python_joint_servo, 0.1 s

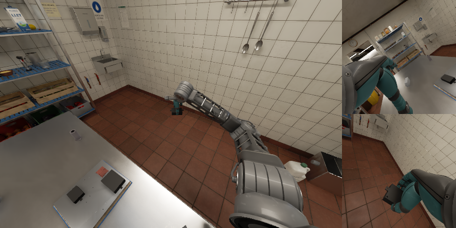R joints -16 64 39 115 39 -101 57, 406 -620 1038, 0 0 -100, 48 -88 0, 42, tips 15 16 125, 24 73 125, 6 73 125, -10 43 56. L joints 28 53 -13 126 47 -60 23, 569 242 1104, 47 -17 -86, -81 29 -50, 96, tips 15 21 119, 21 -114 121, 4 -115 121, -13 -115 117. Torso joints 325. Base. Head -65 40. Camera 196 -77 1499, 32 -69 -65, -91 -42 0
right.servo_j([-0.282, 1.121, 0.688, 1.998, 0.684, -1.763, 0.989])
right.gripper.move(0.042)
right.move_thumb(0.015, 0.016, 0.125)
right.move_index(0.024, 0.073, 0.125)
right.move_middle(0.006, 0.073, 0.125)
right.move_ring(-0.010, 0.043, 0.056)
left.servo_j([0.481, 0.931, -0.224, 2.195, 0.813, -1.055, 0.402])
left.gripper.move(0.096)
left.move_thumb(0.015, 0.021, 0.119)
left.move_index(0.021, -0.114, 0.121)
left.move_middle(0.004, -0.115, 0.121)
left.move_ring(-0.013, -0.115, 0.117)
torso.move(0.325)
base.move(0.000, 0.000, 0.000)
head.move(-1.136, 0.705)

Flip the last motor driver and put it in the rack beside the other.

right.servo_j([-0.280, 1.125, 0.683, 1.998, 0.685, -1.765, 0.993])
right.gripper.move(0.027)
right.move_thumb(0.016, 0.042, 0.118)
right.move_index(0.023, 0.061, 0.123)
right.move_middle(0.006, 0.061, 0.121)
left.servo_j([0.479, 0.933, -0.222, 2.195, 0.814, -1.051, 0.400])
left.move_thumb(0.016, 0.021, 0.118)
left.move_index(0.021, -0.117, 0.118)
left.move_middle(0.004, -0.114, 0.121)
left.move_ring(-0.013, -0.114, 0.117)
base.move(0.000, -0.005, -0.081)
